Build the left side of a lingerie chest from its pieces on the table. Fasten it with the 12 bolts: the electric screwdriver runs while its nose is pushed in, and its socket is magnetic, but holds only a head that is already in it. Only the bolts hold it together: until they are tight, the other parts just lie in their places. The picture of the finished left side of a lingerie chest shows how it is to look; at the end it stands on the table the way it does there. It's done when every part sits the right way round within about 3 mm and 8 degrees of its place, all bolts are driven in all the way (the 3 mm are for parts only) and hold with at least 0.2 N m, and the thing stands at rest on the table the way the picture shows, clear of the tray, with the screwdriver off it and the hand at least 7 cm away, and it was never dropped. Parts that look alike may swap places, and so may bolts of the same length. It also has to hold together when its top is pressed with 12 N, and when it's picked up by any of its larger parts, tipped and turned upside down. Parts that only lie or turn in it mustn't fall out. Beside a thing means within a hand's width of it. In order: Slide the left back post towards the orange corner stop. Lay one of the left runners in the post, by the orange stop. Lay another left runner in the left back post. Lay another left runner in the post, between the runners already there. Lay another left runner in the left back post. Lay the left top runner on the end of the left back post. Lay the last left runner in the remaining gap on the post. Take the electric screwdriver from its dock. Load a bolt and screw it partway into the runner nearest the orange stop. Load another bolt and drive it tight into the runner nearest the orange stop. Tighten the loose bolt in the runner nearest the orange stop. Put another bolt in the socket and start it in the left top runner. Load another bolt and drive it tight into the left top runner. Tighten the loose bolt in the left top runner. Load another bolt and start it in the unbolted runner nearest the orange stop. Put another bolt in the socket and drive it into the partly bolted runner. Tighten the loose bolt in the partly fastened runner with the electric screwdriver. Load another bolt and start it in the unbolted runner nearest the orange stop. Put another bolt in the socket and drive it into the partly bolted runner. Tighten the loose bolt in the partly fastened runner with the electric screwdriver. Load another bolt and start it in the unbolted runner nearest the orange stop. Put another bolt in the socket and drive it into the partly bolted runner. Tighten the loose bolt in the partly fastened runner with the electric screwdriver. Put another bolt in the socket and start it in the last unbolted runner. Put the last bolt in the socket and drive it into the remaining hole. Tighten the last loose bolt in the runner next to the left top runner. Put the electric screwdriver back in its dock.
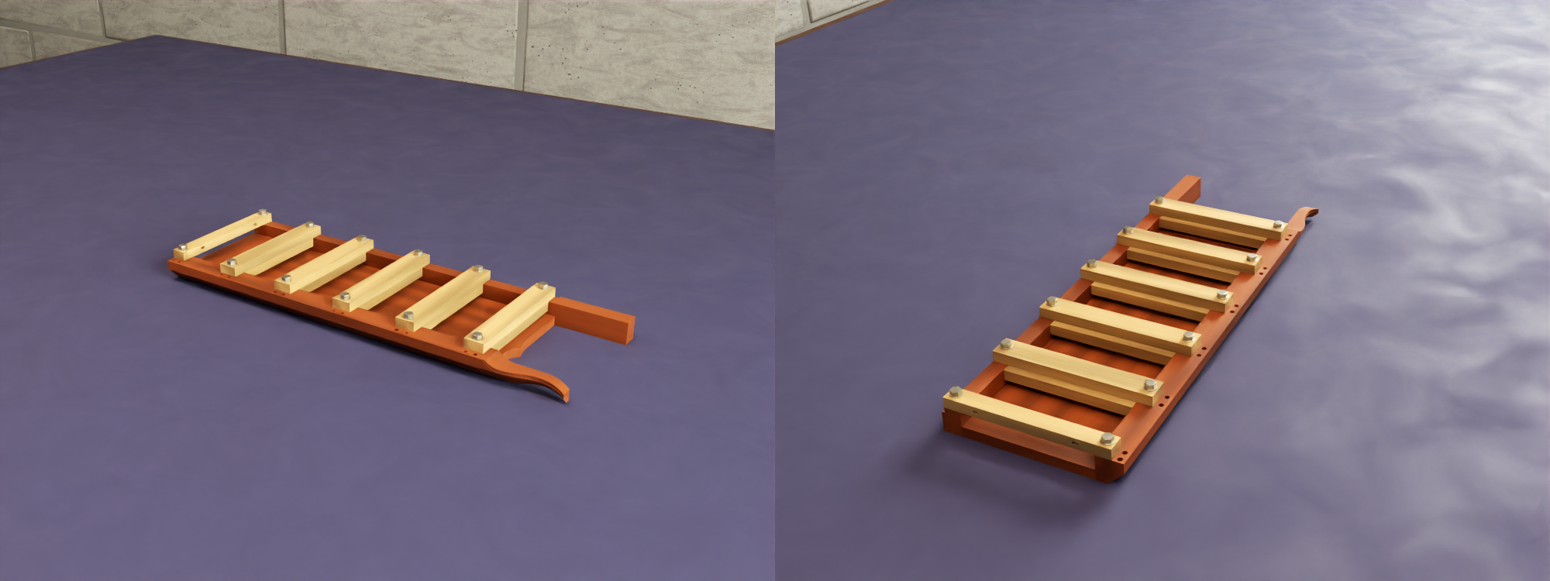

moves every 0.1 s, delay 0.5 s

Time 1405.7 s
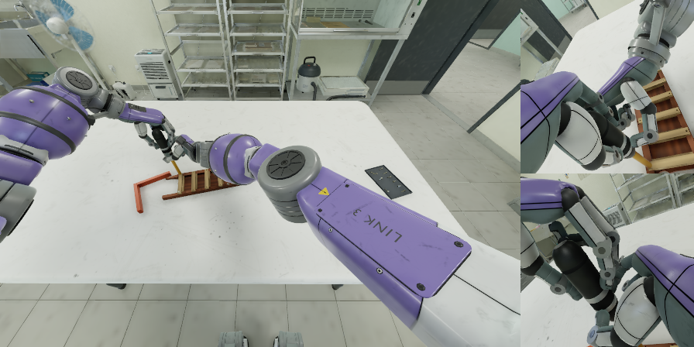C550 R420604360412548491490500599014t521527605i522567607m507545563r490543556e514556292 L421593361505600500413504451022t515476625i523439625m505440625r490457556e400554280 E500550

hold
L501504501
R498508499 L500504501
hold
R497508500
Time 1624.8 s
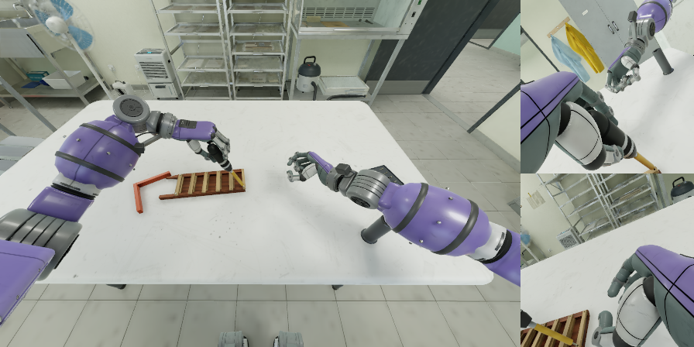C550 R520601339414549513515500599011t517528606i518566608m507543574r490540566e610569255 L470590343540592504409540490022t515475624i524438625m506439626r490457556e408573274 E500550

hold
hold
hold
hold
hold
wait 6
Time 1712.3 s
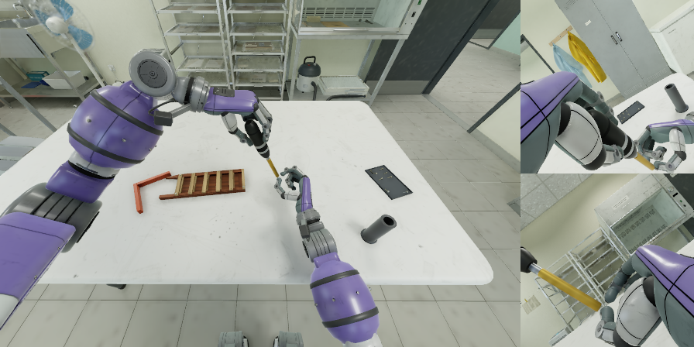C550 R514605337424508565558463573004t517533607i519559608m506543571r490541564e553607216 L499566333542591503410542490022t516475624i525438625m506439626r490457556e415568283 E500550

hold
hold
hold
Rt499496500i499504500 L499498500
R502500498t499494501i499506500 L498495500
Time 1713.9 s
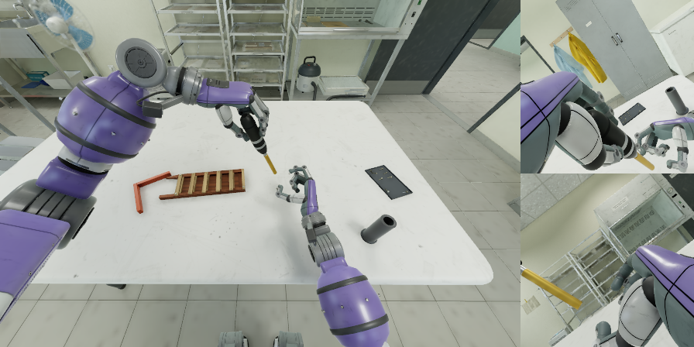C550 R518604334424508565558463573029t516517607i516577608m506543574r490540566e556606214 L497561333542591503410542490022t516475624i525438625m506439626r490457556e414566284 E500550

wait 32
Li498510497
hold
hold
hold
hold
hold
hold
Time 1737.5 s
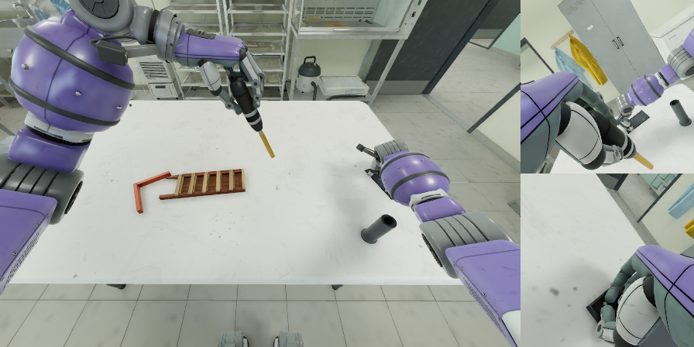C550 R616638367503600502575496566000t517536606i519555608m506543575r490540566e587577275 L494543331541591502410541490022t515475625i524438625m506439626r490457556e413556289 E500550

Rt501501499i501497498m500500498r500500498
Rt501503498i501494497m500500497r500500497
Ri501495497m500500497
R499502499m500500497r500500497
R499500500t500502499i500497498m500500497r500500497
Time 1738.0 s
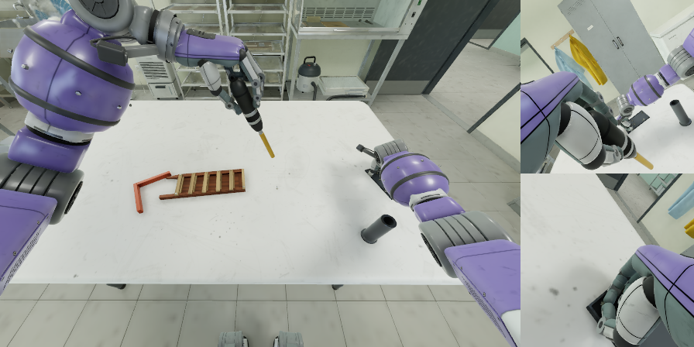C550 R616638367503600503575496566000t517539606i519552608m506543575r490540566e587576276 L494543331541591502410541490022t515475625i524438625m506439626r490457556e413556289 E500550

R499498500m500500497
R500494500m500500497r500500497
R501491499t500503499m500500497r500501498
R501490499t501504499i501496498r500501498e507496497
R500493499m500501498r500501498
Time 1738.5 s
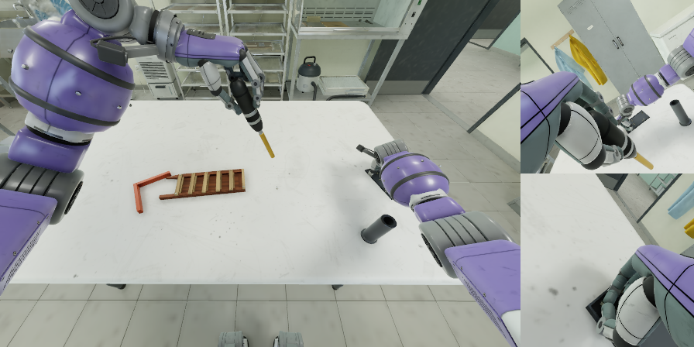C550 R616638367503600502575496566000t518538605i519551607m507543570r490540562e587577276 L494543331541591502410541490022t515475625i524438625m506439626r490457556e413556289 E500550

Rt500505498i501495497m500501498r500501498
Ri501495497m500501498r500501498
Rm500501498
Rm500501498r500501498
Rt500504498i500496498
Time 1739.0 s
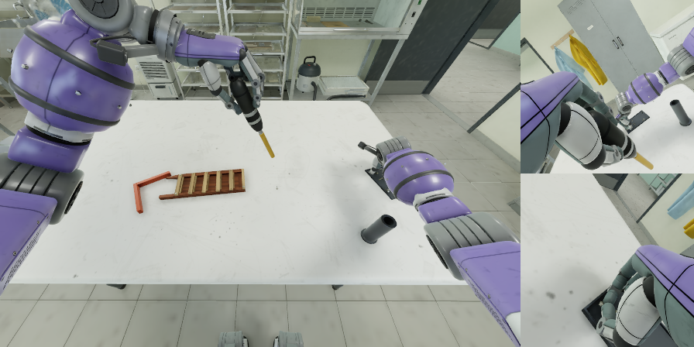C550 R616634367503600502575496566000t518538605i519551607m507543566r490541559e588576275 L494543331541591502410541490022t515475625i524438625m506439626r490457556e413556289 E500550

Rt500503499
Ri500497499m500499501r500500501
Rt501502499m500499502r500499502
Ri501498499m500499503r500499503
Rm500500503r500499503
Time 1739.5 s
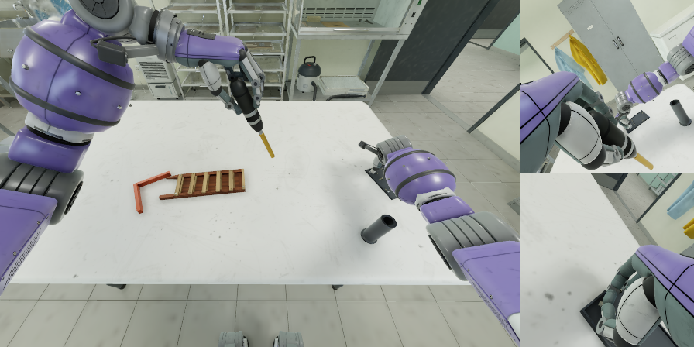C550 R616634367503600502575496566000t517538606i520551608m507545563r490543556e589576274 L494543331541591502410541490022t515475625i524438625m506439626r490457556e413556289 E500550

Rt500502499i500499499m500500503r500499503
hold
Rm500500502 Lt502477493
Rr500500501
Rm500500502r500500501
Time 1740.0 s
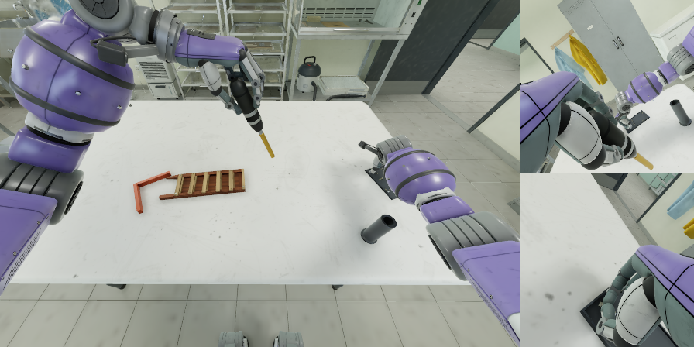C550 R616634367503600502575496566000t518538606i520550608m507544565r490542558e589576274 L494543331541591502410541490022t515475625i524438625m506439626r490457556e413556289 E500550

hold
Rr500500501
hold
hold
hold
hold
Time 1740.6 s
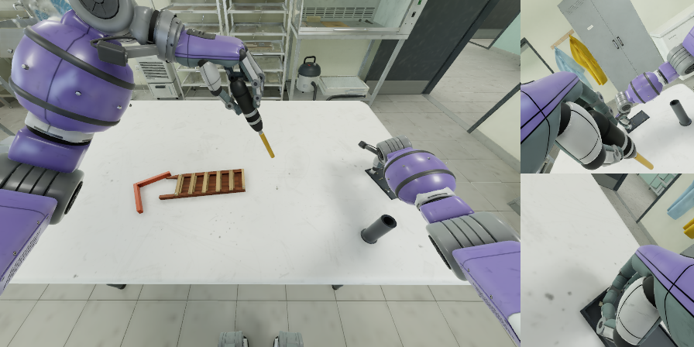C550 R616634367503600502575496566000t517538606i519551608m507544569r490541562e589576274 L494543331541591502410541490022t515475625i524438625m506439626r490457556e413556289 E500550

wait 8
R500497500
R499489500502499502500
R496482498504499504500
R489478494507498507500
R480478490509498510500
R472480487512497512500
R466485485512496513500
R462488484512496513500
R461491484512496512500
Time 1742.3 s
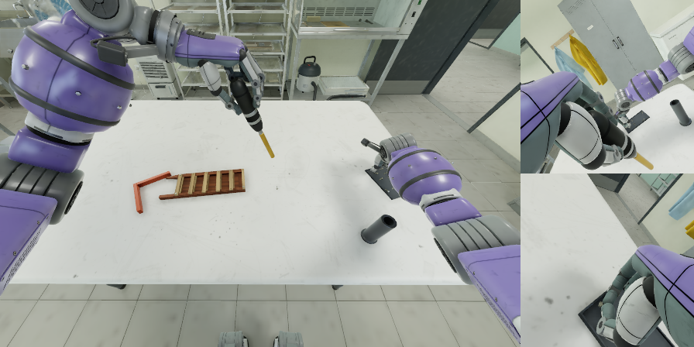C550 R616631365499600506575496566000t517538606i519551608m507544569r490541562e593579268 L494546330541591502410541490022t515475625i524438625m506439626r490457556e414558288 E500550

R460495485512496512500
R459497486512495512500e499513471
R458497486513495513500
R461496486513495512500
R461496485512495512500
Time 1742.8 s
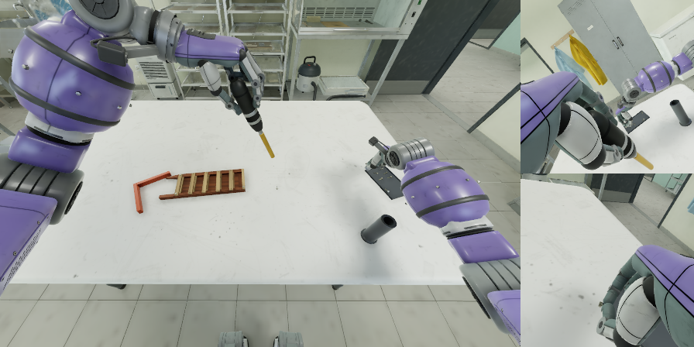C550 R598620360479594525571497570000t517538606i519551608m507544569r490541562e598583253 L494543331542591502410542490022t515475625i524438625m506439626r490457556e413556289 E500550

R462496486512494512500
R462496486512494512500
R461496486512494512500
R461496486513495512500
R463497487512495512500
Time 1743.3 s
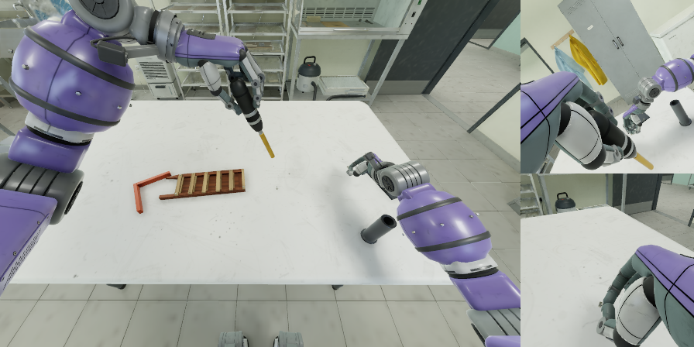C550 R578618354459582541566496575000t517538606i519551608m507544569r490541562e597589242 L494543331541591502410541490022t515475625i524438625m506439626r490457556e413556289 E500550

R461498486512494512500
R460497486512494512500
R458497486512494512500
R459496487512494512500
R461495489511494511500
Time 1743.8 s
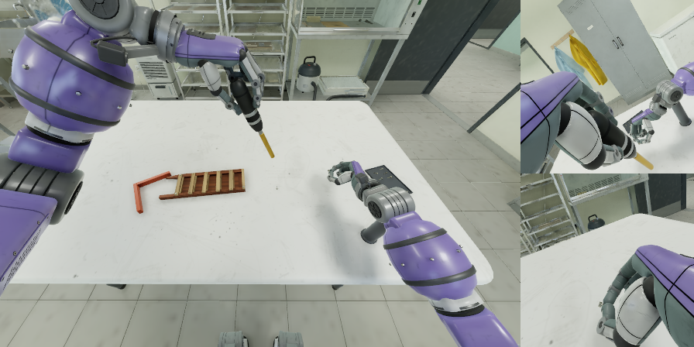C550 R555614347438558552560491580000t517538606i519551608m507544569r490541562e587598228 L494543331541591502410541490022t515475625i524438625m506439626r490457556e413556289 E500550

R463495490511494511500 Lt501478493
R467495491509495509500
R470495492508495508500
R476495493506496506500
R483497494504497505500
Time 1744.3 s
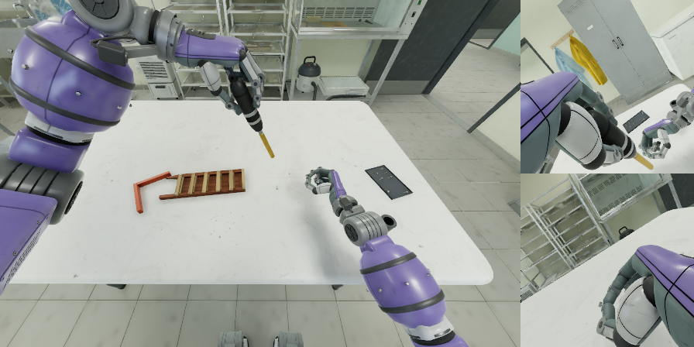C550 R534611340423532555553486584000t517538606i519551608m507544569r490541562e578602221 L494543331541591502410541490022t515475625i524438625m506439626r490457556e413556289 E500550

R491498496
hold
hold
hold
hold
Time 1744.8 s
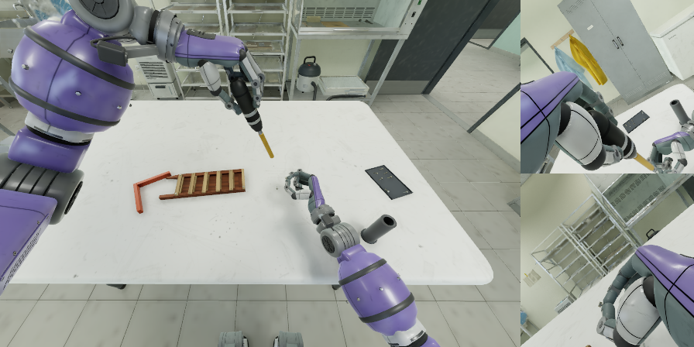C550 R518608336415513551549481585000t517538606i519551608m507544569r490541562e574603221 L494543331541591502410541490022t515475624i524438625m506439626r490457556e413556289 E500550

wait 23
R500500500500500499500 L502503500501502500500
R501500500498499497500 L506511500503507500500
R501501500495499495500 L508519501504511501500
R501502501494498493500 L509521501505512501500
R500503500492498491500 L509522502505513500500
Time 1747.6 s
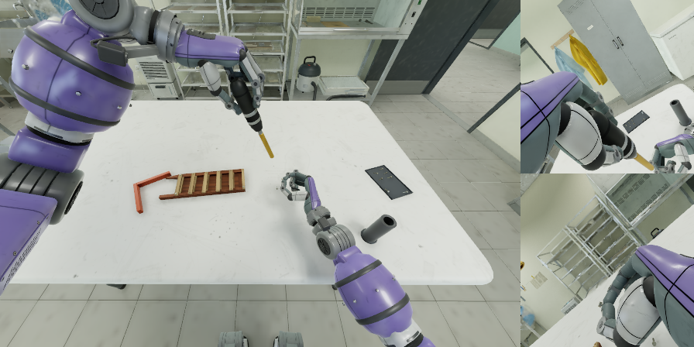C550 R517608335415512551548481586000t517538606i519551608m507544569r490541562e573603221 L494543331541591502410541490022t515475624i524438625m506439626r490457556e413556289 E500550

R500502500491497490500 L509523503505513500500
R500501500491497490500e511496508 L510523503505513501500
R501501501493497491500 L510522502505513501500
R500501501493498492500 L509520501505511501500
R500499501494498493500 L506517500504509501500
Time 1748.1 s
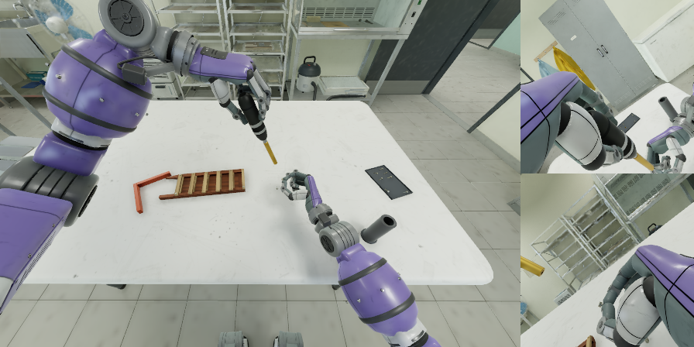C550 R517609335415524547544484588000t517538606i519551608m507544569r490541562e575603222 L498552332541591502409541509022t515475624i524438625m506439626r490457556e418560290 E500550

R499496500496499495500 L503510501502506500500
R497493500498499497500 L502504500501503500500
R497493500
R498496500
L499499500
